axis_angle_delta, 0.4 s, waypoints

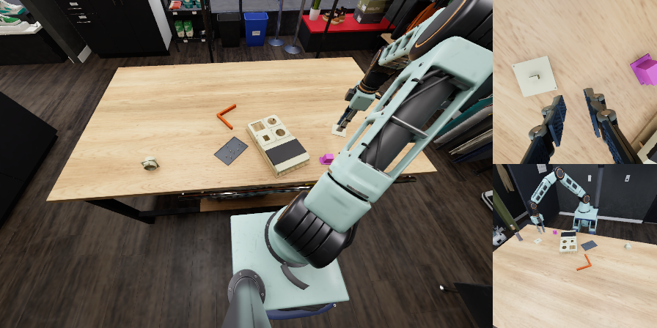R 479 -354 867, 0 1 -100, -91 43 0, 30. Base. Camera -14 129 1428, 50 -5 -87, -9 -100 0

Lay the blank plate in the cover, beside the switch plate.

position: 6.4 -5.2 -3.9; rotation: -0.77 0.35 0.53 0.5; gripper: 3.0
base: 0.0 0.0 0.0
